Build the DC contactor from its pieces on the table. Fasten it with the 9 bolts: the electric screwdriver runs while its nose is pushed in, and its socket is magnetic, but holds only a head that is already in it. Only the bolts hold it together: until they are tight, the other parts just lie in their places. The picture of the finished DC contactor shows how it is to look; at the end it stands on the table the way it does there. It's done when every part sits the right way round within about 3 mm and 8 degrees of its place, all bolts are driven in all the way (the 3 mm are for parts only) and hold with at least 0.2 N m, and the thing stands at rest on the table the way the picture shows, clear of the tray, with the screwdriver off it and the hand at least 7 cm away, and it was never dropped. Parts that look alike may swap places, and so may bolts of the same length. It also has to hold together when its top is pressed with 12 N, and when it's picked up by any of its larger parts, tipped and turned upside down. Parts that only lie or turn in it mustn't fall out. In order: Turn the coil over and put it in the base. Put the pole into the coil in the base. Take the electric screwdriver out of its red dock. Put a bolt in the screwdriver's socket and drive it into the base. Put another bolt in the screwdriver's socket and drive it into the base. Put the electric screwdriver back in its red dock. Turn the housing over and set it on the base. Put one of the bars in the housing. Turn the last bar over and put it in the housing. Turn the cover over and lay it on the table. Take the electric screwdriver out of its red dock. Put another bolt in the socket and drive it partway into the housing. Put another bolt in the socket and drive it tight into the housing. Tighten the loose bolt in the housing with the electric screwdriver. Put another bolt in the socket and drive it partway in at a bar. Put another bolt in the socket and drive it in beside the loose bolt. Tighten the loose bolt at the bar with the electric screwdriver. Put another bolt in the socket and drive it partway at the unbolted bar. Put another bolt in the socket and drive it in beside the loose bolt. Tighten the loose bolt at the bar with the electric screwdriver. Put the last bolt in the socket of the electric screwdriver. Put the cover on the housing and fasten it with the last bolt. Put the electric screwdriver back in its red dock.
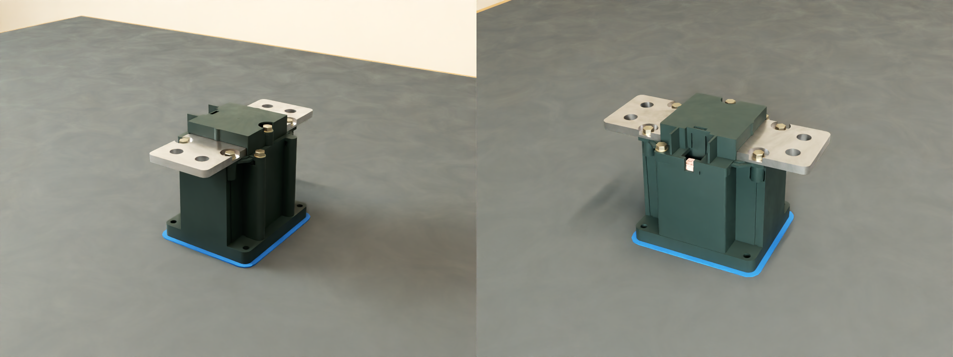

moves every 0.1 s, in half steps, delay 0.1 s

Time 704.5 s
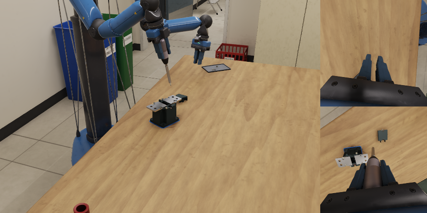C528 R502620591522597506563481576035e429598628 L550668699485598488420495560016e481616724

R514510450487496519500 L573518574525488480500
R508512466490498514500 L573518574523488480500
R503510482494498508500 L573516574524488482497
R501508496 L570516571524488482500
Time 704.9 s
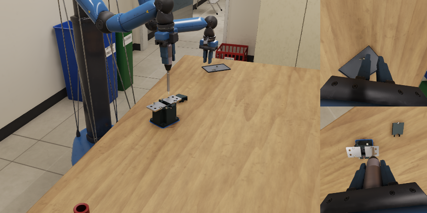C528 R505623580507600497562498579035e437590623 L566673715499600505414497551019e488614724

R502504499 L559514562520490483500
L546512549517492486500
L534508536512494490500
L522504525508496493500
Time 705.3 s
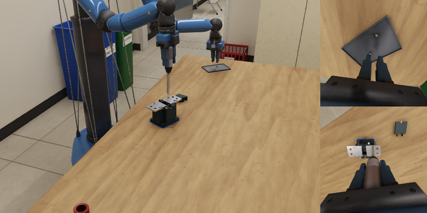C528 R506624579505600496561500579035e438589623 L580676730509597521410499543016e496612725

L510502512
L503500503
L500498500499500498503
hold
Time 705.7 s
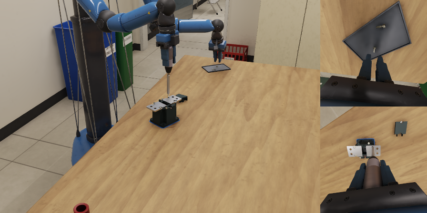C528 R506624579505600496561500579035e438589623 L582677732511597524409500542016e497612725

hold
hold
L498500501500500500497
hold
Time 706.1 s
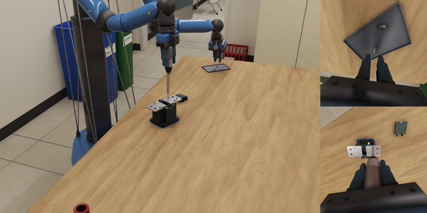C528 R506624579505600496561500579035e438589623 L582677732512597523409501542019e496612725

hold
L500498500500500500508
hold
hold
hold
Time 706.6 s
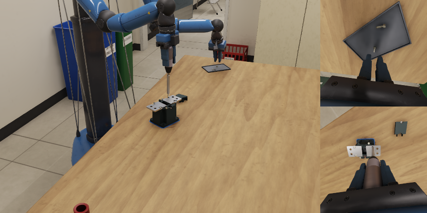C528 R506624579505600496561500579035e438589623 L582677732512596524409501542016e496612725

L501500502500502500497
hold
hold
hold
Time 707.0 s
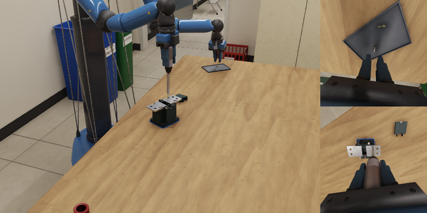C528 R506624579505600496561500579035e438589623 L583677732512596523410501543014e496612725

hold
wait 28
R498500501
R496506499
R496508499
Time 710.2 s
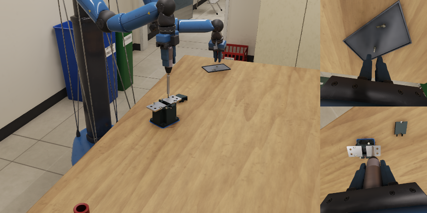C528 R506625579505600496561500579035e438589623 L583677732512596523410501543014e496612725

R498508501
R498506501
R498506501
R498508501
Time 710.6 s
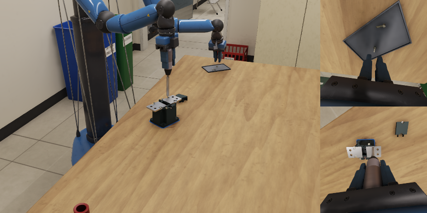C528 R505627579505600497561499579035e437590623 L583677732512596523410501543014e496612725

R499506502
R501504502
R501502502
R500504500
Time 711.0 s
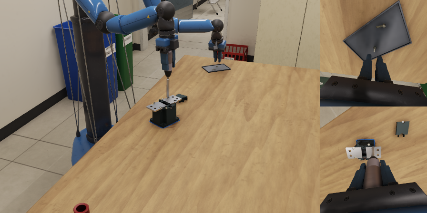C528 R505629579505600496561500579035e437590623 L583677732512596523410501543014e496612725

R500506500
R500506500
hold
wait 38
R498500501
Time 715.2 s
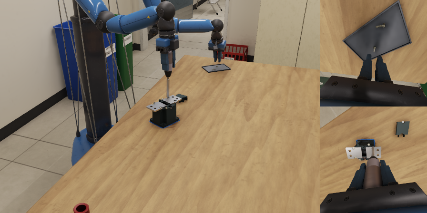C528 R505629579505600496561500579035e437590623 L583677732512597523410501543014e496612725

R498496499
R498492499
hold
R501492502 L498498501
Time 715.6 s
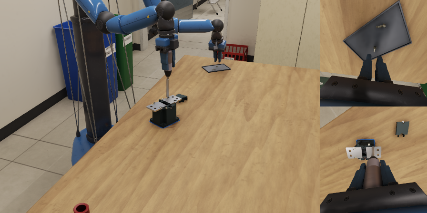C528 R505628579505600497561499579035e437591623 L583677732512596523410501543014e496612725

hold
R501498502
R499500502
R498502501
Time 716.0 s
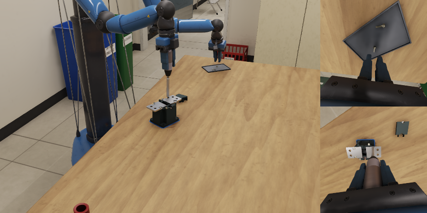C528 R505628579505600496561500579035e437590623 L582677732512596523410501543014e496612725

R498502501
R498504501
R499504502
R501508502
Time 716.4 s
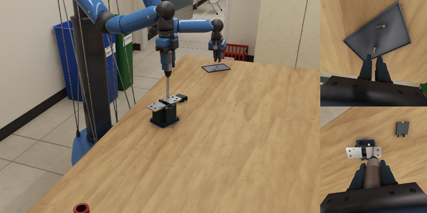C528 R505629579505600496561500579035e437591624 L582677732512597523410501543014e496612725

hold
R500496500
hold
hold
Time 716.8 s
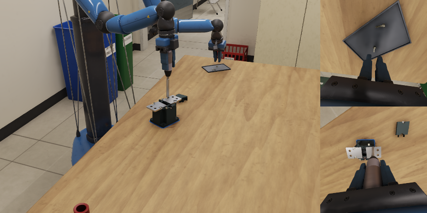C528 R505629579505600496561500579035e437591624 L582677732512597523410501543014e496612725

hold
hold
hold
hold
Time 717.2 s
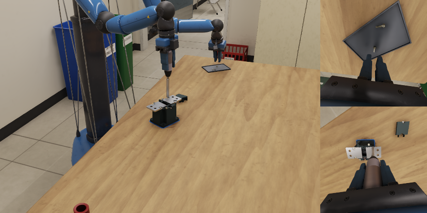C528 R505629579505600496561500579035e437591624 L582677732512596523410501543014e496612725

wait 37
R498496501
R498494501
R501494502
hold
hold
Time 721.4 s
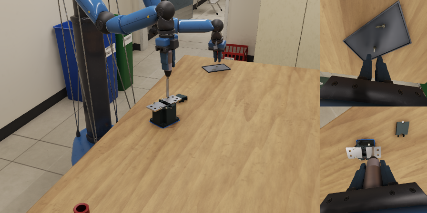C528 R505628579505600496561500579035e437591624 L582677732512596523410501543014e496612725

hold
R498498501
R498502501
R498504501
R498496501
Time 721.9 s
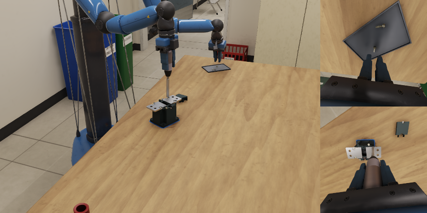C528 R505629579505600496561500579035e437591624 L582677732512596523410501543014e496612725

hold
R500498500
hold
hold
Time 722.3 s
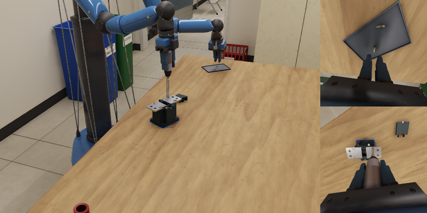C528 R505629579505600497561500579035e437591624 L582677732512596523410501543014e496612725

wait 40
R500502500
R501508502
R501512502
R500514500
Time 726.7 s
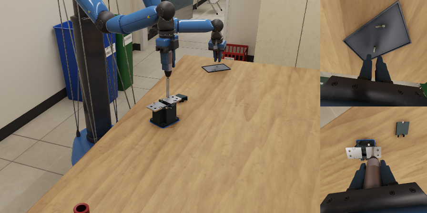C528 R505629579505600496561500579035e437591624 L582676732512597523410501543014e496612725

R500514500
R498514501
hold
hold
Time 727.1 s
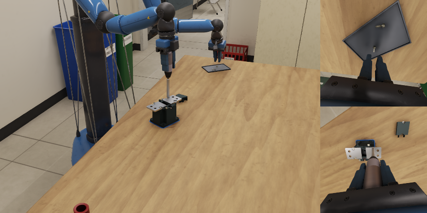C528 R505630579505600496561500579035e436591624 L582677732512597523410501543014e496612725

hold
hold
hold
hold
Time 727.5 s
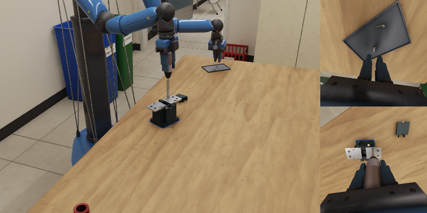C528 R505630579505600496561500579035e436591624 L582677732512597523410501543014e496612725

hold
hold
hold
hold
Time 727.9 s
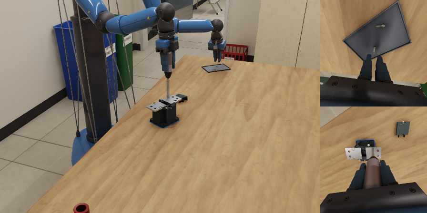C528 R505630579505600496561500579035e436591624 L582676732512597523410501543014e496612725

hold
hold
hold
hold
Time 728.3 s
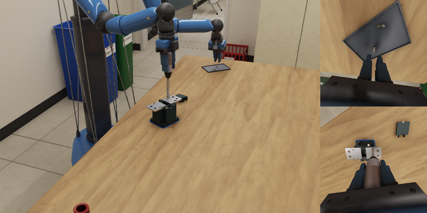C528 R505630579505600496561500579035e436591624 L582677732512597523410501543014e496612725

hold
hold
hold
hold
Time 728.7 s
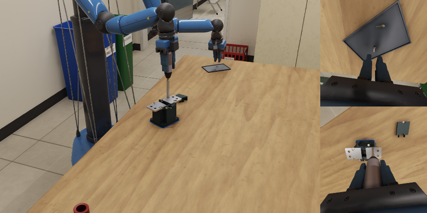C528 R505630579505600496561500579035e436591624 L582677732512597523410501543014e496612725

hold
hold
R500504500
R501496502
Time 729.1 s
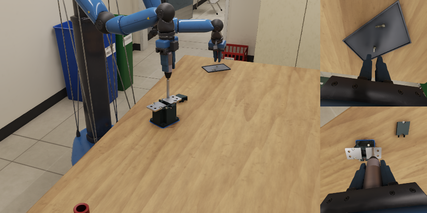C528 R505630579505600496561500579035e436591624 L582676732512597523410501543014e496612725

R501486502
R500476500
R500470500
R498476501
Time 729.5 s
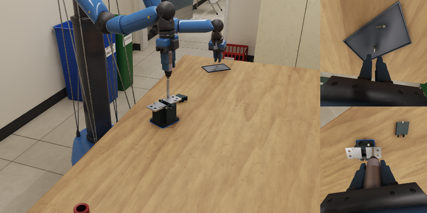C528 R506628579505600496561500579035e437591624 L583677732512596524410501543014e496612725

R498486501
hold
hold
hold
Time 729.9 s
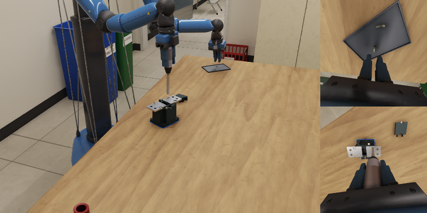C528 R505625579505600496561500579035e437590623 L582677732512596523410501543014e496612725

hold
hold
hold
hold
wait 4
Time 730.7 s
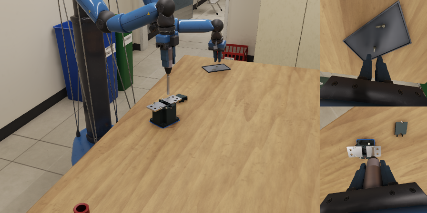C528 R505625579505600496561500579035e437590623 L582677732512596523410501543014e496612725

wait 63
L501504502500498500500
L501510502
L501518502500496500500
L501524502500494500500
L499524502
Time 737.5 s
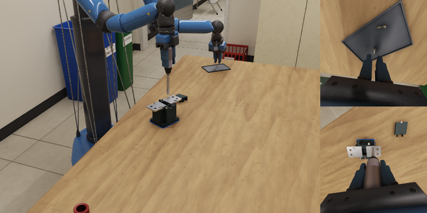C528 R505625579505600496561500579035e437590623 L583680732511596524408500540014e498611725

L499520502500498500500
L498512501
L500506500
L500504500
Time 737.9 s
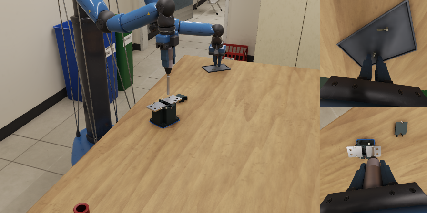C528 R505625579505600496561500579035e437590623 L583684733510596524408500539014e498611725

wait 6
L500500500
L500500500500500500497
hold
hold
hold
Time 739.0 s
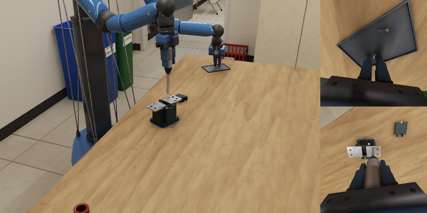C528 R505625579505600496561500579035e437590623 L583684733510596524408500539014e499611725

L500500500500500500497
hold
hold
hold
hold
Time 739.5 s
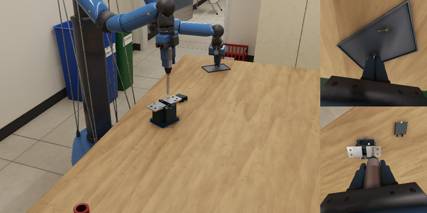C528 R505625579505600496561500579035e437590623 L583684732510596524408500539007e499611725

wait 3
L498500501498500501500
L498500499496500501500
L498500499490500503500
L497502497485500505500
L499502496481500508500
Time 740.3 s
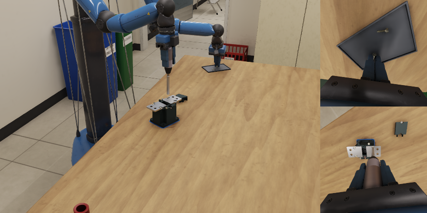C528 R505625579505600497561500579035e437590623 L582684732509598519408501539006e499611726

L499502496480500508500
L499502498480500508500
L499502498481500508500
L500500500489500504500
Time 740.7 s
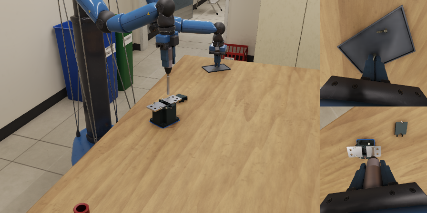C528 R505625579505600496561500579035e437590623 L582685731502600504408500539006e503609728

L499500502
L499500504
L499500502500500500500
hold
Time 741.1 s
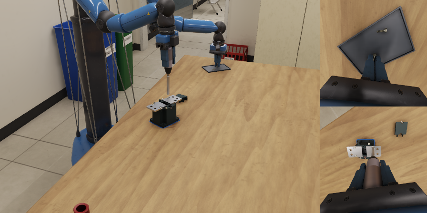C528 R505625579505600497561500579035e437590623 L582685732501600501408501539006e504609729

hold
hold
L500500500500500500497
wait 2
L501500502500500500508
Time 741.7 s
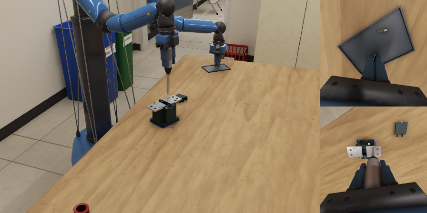C528 R505625579505600496561500579035e437590623 L582685732501600500408501539003e504609729

L501500502500500500497
hold
L500500500
L500500500500500500508
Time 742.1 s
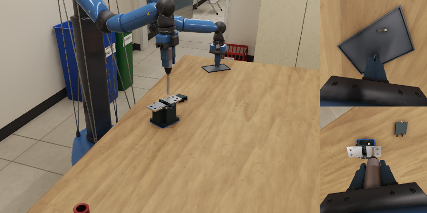C528 R505625579505600497561500579035e437590623 L582685732501600500408500539003e504609729

hold
hold
hold
hold
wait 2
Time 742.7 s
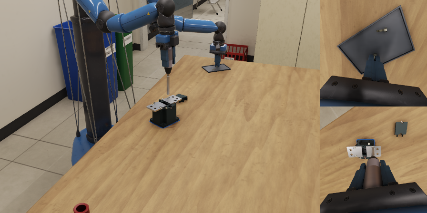C528 R505625579505600496561500579035e437590623 L582685732501600500408500539003e504609729

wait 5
R497496505 L500496500
R494498514503502497500 L500490500
R488498529508504491500 L495482497
R482498543511504488500 L487474491498502501500
R474498558516506485500 L476468478495504504500
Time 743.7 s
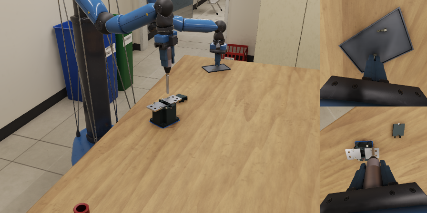C528 R504625584510600500563494578035e433594626 L582682731501600500408500539003e502610728

R468498573521508481500 L464468465492506507500
R464500580523508478500 L449470451488510510500
R463500585524508476500 L434478436485512511500
R463500585526510475500 L426482429483512512500
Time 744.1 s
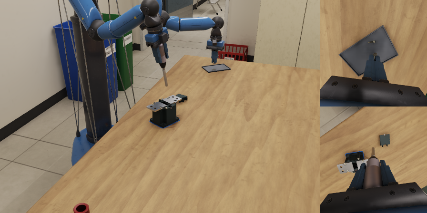C528 R498625598523597512564476573035e424603631 L574676724496600495410499544003e497612727

R466500586526510477500 L425484425483514514500
R468500585526508477500 L424484423481514514500
R466498588526508475500 L422482423481514514500
R466496581524510476500 L420482424481514514500
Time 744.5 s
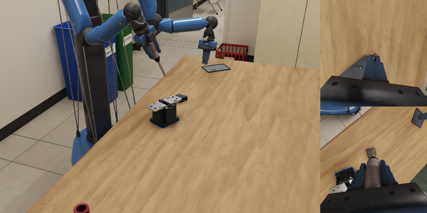C528 R489626619543585529562449559035e403614645 L556672705485597481416497554003e484615725

R467494571521508481500 L422480423481514514500
R473494556518506484500 L425482425481514512500
R483498539513504488500 L425484427481514512500
R491500524508502493500 L425486425481514514500
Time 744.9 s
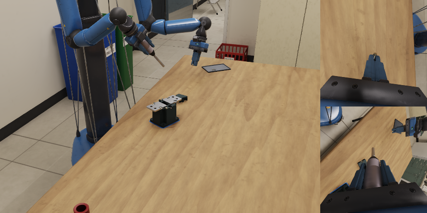C528 R484625632556575536557434548035e392617652 L541668691475593473422497562003e478616725

R497502511 L424484423481514514500
R502504508501500498500 L424482423481514514500
R507510510 L427482424483514514500
R510514512 L431484431483512514500
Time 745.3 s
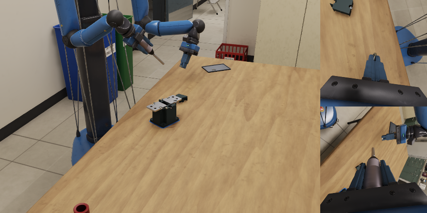C528 R483626636559571539555430545035e388617655 L524665674462585464430499571003e472617725

R510516512 L440486441485510511500
R510514512 L454490453488508508500
R509510510 L469494468492504507500
R506506506 L481496481495502504500
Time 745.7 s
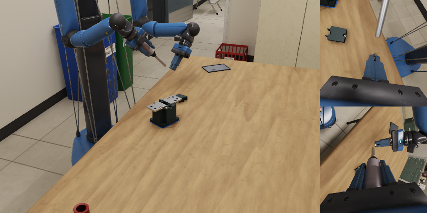C528 R485630639559571539555430545035e387617656 L509661660452578459436501577003e469617725

R502502501 L493498492
hold
L500500500
hold
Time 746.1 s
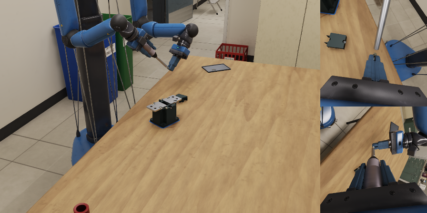C528 R486631639559571539555430545035e387617656 L508661658451577458437502577003e469617725

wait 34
R501498502
R504502505
R505504509
R505504509 L500498500
R506504505
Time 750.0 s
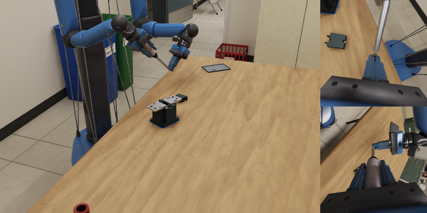C528 R487632640559571539555430545035e387617656 L508661658451577458437501577003e469617725

R506506505
R506506505
R506508506
R509510508
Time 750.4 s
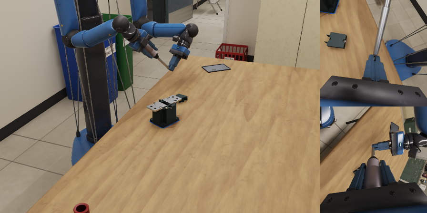C528 R488633641559571538555430545035e387617656 L508661658451577459437501577003e469617725

R507508508
R506504505
hold
hold
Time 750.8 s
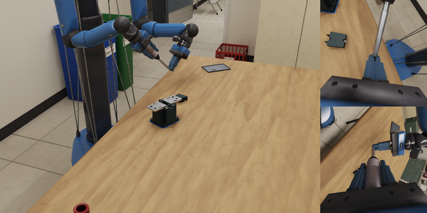C528 R489634642558571538555430546035e388617656 L509661659451577459437501577003e469617725

R502502506
L495498497
R500502506
L498494499
